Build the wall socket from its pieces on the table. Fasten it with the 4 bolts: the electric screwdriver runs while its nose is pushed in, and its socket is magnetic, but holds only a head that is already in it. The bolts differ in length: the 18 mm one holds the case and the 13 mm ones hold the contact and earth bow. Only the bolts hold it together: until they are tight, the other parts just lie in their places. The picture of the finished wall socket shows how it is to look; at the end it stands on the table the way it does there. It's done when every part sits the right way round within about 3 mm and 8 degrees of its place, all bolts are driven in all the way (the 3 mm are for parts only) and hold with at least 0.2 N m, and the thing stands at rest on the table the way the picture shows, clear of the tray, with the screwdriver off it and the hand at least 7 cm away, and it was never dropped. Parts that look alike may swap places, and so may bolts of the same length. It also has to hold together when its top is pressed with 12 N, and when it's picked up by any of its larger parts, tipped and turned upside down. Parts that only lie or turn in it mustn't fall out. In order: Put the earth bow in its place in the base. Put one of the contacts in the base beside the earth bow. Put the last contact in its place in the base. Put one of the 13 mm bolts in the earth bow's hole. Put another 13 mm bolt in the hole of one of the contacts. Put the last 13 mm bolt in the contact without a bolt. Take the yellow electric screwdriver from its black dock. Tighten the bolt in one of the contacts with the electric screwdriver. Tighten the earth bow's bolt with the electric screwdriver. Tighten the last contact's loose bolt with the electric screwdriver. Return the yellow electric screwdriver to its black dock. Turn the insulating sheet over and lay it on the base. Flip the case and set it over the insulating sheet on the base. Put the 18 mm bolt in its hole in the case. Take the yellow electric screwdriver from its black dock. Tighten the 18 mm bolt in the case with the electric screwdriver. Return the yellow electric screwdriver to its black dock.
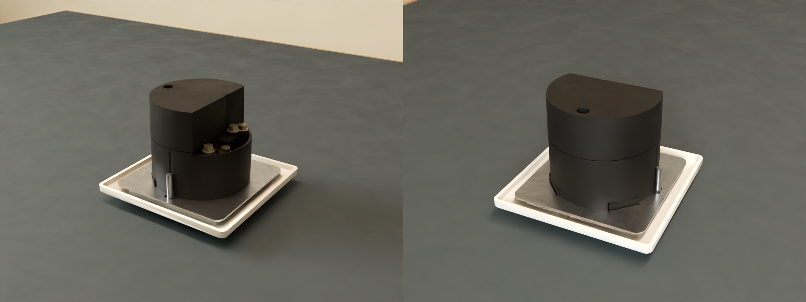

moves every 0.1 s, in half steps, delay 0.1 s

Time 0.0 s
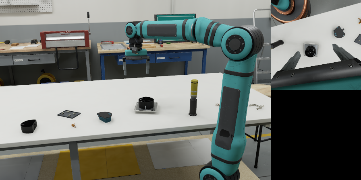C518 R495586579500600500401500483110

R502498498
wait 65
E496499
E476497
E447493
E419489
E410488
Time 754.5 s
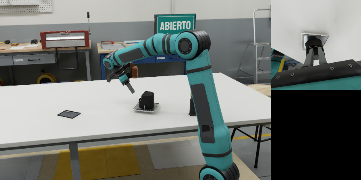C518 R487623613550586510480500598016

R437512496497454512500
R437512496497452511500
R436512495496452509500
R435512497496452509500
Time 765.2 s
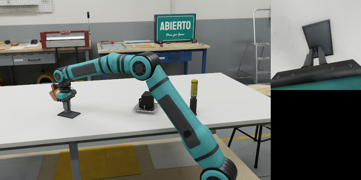C518 R390649603501600500456501410011

R502496499501500502489
hold
hold
R502492499
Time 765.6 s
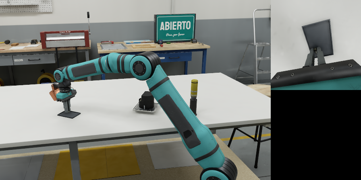C518 R390649603500600501456501410011

R504486498
R504474498
R504462498
R502456499
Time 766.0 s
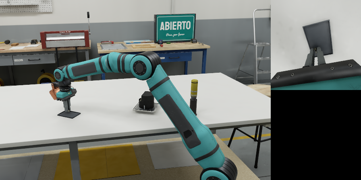C518 R390646603500600501456501410011

R500460500
R502472499
R502484499
hold
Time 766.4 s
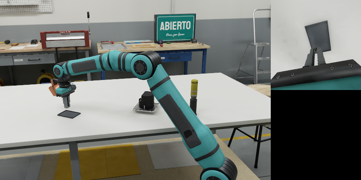C518 R390641603500600501456501410011

hold
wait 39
R502496499500498500500
R506500495500494500500
R515502490500490500500
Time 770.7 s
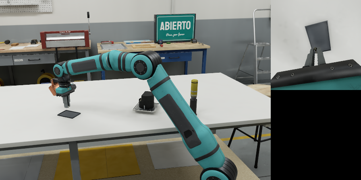C518 R390641603500600501457501410011

R530508479498480501500
R544512471498470501500
R551516466499462503500
R552520466501462502500
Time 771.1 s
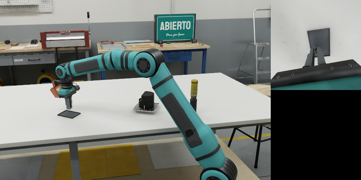C518 R395643600500600500469500405011

R542518475501470502500
R531520482500480500500
R517518491
R507518495
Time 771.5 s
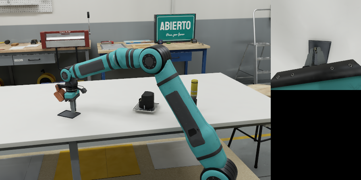C518 R401647596499600500485500401011

R504512497500498500500
R502508498
hold
hold
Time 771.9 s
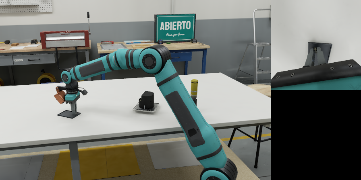C518 R402649595499600500486500401011

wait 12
R502500498500500500514
R502500498500500500505
hold
hold
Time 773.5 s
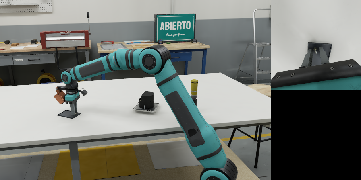C518 R401650595500600500486500401016

hold
R502490500
R502484500500500502500
R502478502501500510504
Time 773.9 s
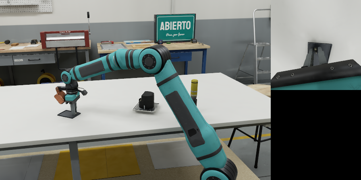C518 R401649595499600500486500401016

R502476500503502518500
R502480500504502528500
R500484498507502535497
R500492498506502542500
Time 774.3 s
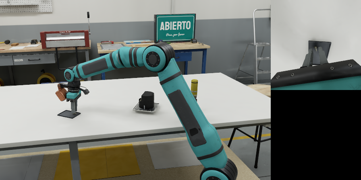C518 R401646595486599502486500401017

R500492500507502546500
R500492502507502547500
R500490500509502547500
R502488498509504547500
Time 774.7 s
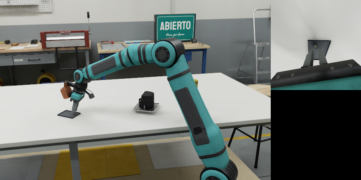C518 R401645595461592506485500401017

R504488497510504547500
R504488499507504545500
R504488501507502541500
R504490501506502533500
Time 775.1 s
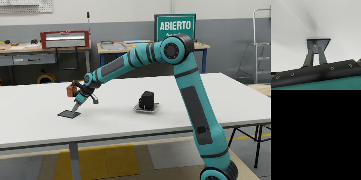C518 R401644595441580510483500401017

R504492499506502523500
R504492499504502513500
hold
hold
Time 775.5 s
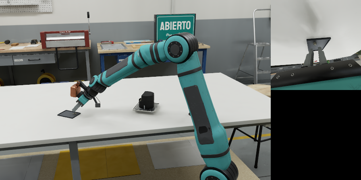C518 R402643595431571513482501402017

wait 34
R502498498
R502502498
R502508498
R500514498
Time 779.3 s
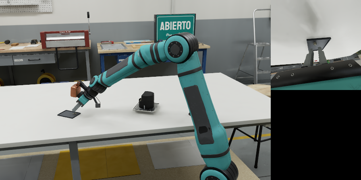C518 R402643595431571513482501402017

R500518498
R500518498498500502500
R499514496
R502508498
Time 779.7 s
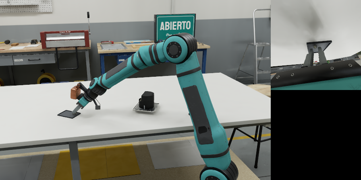C518 R401647595431571513482500402017

hold
hold
hold
R502498498500500500497
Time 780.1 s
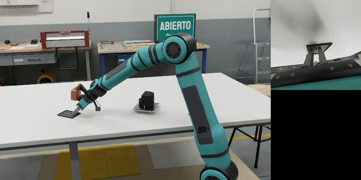C518 R401648595430571513482500402017

R502498498500500500507
R502498498502500500486
R502496500
hold
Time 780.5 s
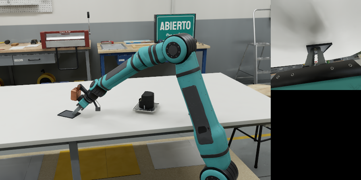C518 R401648595430571513482500402011

R502496500500500500500
R502494498
R502490498
R502480498
R504466499
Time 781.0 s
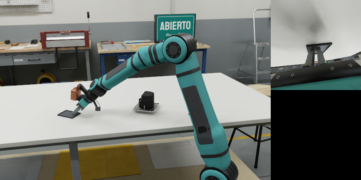C518 R401647595431571513482500402011

R506456499
R504456499
R502466500
R500480500
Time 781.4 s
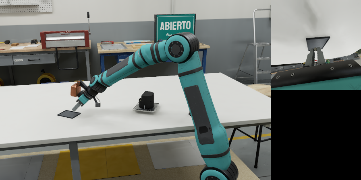C518 R402641595431571513482500402011

hold
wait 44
R504496499
R512496500499500496500
R525494503498500490500
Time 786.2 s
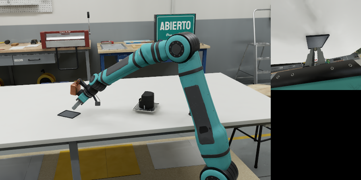C518 R401640595431571513482500402011

R550488507494502479500
R580482511492502469500
R604480513490504459500
R617480514489504455500
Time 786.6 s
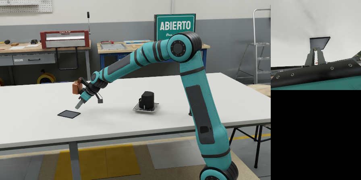C518 R408639596438577511481499402011

R622484517488504451500
R622482520488504451500
R621482523488504452500
R620482525487504452500
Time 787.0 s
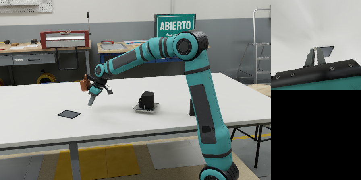C518 R430636599463593506479498402011

R620484524489502449500
R621484519488502449500
R624480518486502450500
R626474517486504452500
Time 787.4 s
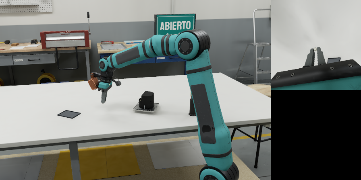C518 R447634603486599501477498403011

R627472520486502452500
R625472521485502450500
R624470521485502450500
R622466521485502450500
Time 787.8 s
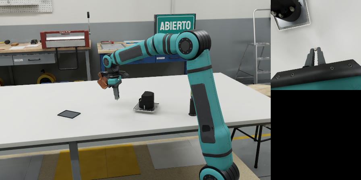C518 R468630607513599493474497403011

R620466521485502452500
R619470523485502454500
R604484516486502460500
R586496508489500470500
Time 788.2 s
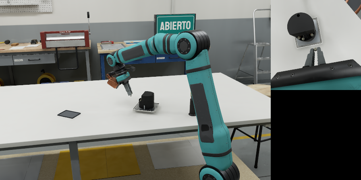C518 R488625611539591485472496404011

R557508502492500480500
R533516498
R516516497499500496500
R507512496
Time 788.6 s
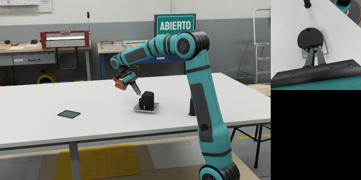C518 R499626612551584480471495405011

R503506497
hold
R502502499
hold
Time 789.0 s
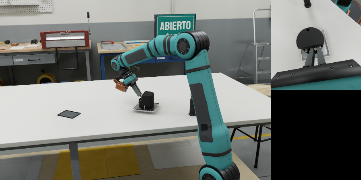C518 R500628612551583480471495405011

hold
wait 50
R503498497
R507500496
R509502495
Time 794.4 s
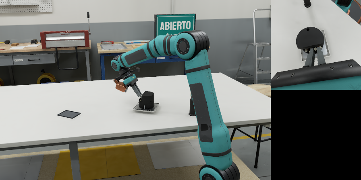C518 R500628612551583480471495405011

R510504497
R506504498
R503504497
R501504498
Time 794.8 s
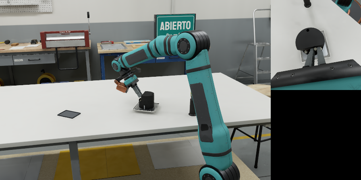C518 R501629611551583480471495405011

R501504498
R502504499
R502504499
R504504499
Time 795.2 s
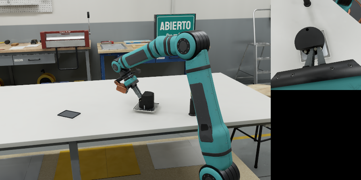C518 R501631611551583480471495405011

R504504499
R504498499
hold
hold
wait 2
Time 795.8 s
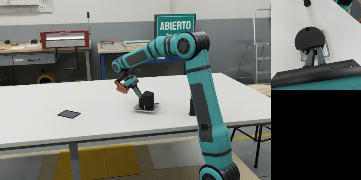C518 R501631611551583480471495405011

hold
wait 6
R502498499498500501500
R501498498
R501500498
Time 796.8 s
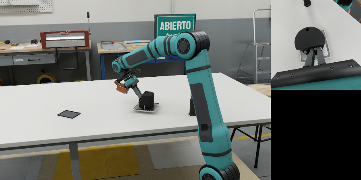C518 R501631611551583480471495405011

hold
R503500497
hold
R506500498
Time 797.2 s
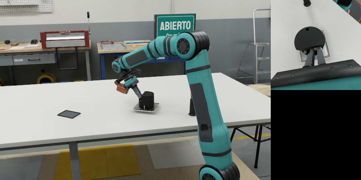C518 R501631611551583479471494405011

R504500501
R502500501
R501500502
R500500500
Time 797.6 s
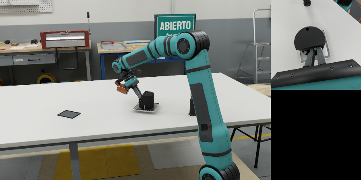C518 R502632611551583479471494405011

R499500498
hold
R501500498
R503500497
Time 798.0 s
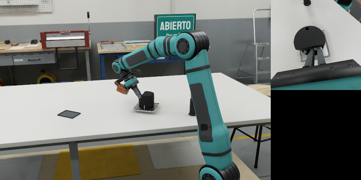C518 R501632611551583479471494405011

hold
hold
hold
hold
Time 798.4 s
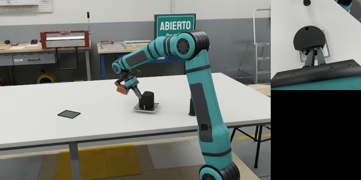C518 R502632611551583479471494405011

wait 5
R502498499
R502500499
hold
R502502499
R502502499
R501504498
R501504498
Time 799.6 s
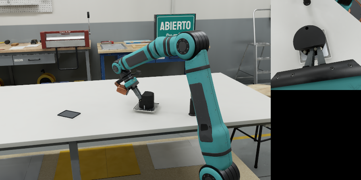C518 R502633611551583479471494405011

R503504497
R504496499
hold
hold
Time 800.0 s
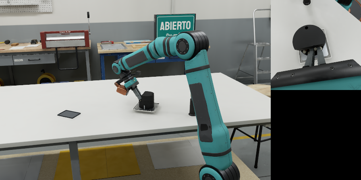C518 R501633611551583479471494405011

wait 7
R502498499
R502500499
R499500498
hold
R501500498
R501500498
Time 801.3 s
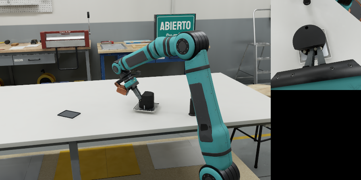C518 R501633611551583479471494405011

R502500499
hold
R502500499500500500500
hold
hold
R502498499
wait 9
R501498497500500500514
R501498497500500500504
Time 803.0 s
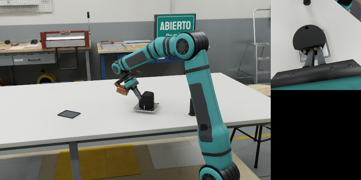C518 R501633611552583479471494405011

hold
hold
R502496499
R502494499
R498488501501500502505
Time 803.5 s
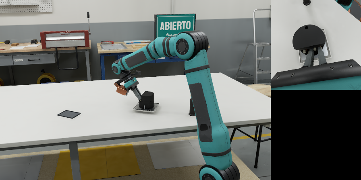C518 R501633611552583479471494405015

R492480500
R488474502
R486474502
R489478504
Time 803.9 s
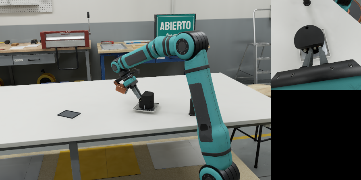C518 R499630612551583479471494405020

hold
hold
hold
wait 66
R503492497500500500540
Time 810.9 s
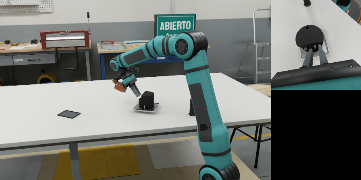C518 R498629612551583479471494405020

R508480498502502499500
R513460496503504501500
R527432492504506505500
R538406486502510508500
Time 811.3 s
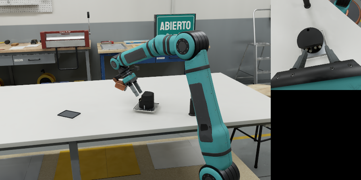C518 R500623612550584479469495405060

R548388480503512510500
R555380475505516509500
R563382475506518511500
R572386476507522512500
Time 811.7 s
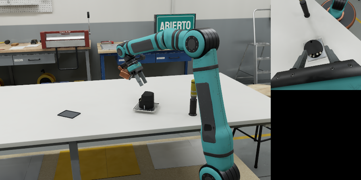C518 R507607609545587477463495407060

R585398475509524516500
R596410474512526517500
R604424470513528518500
R608432468514530517500
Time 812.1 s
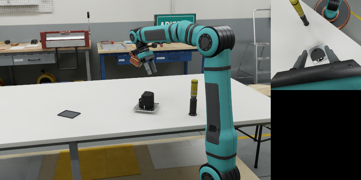C518 R524589604531592477448496414060

R610438466515532517500
R613442464517532518500
R615448460519532516500
R617460460520534515500
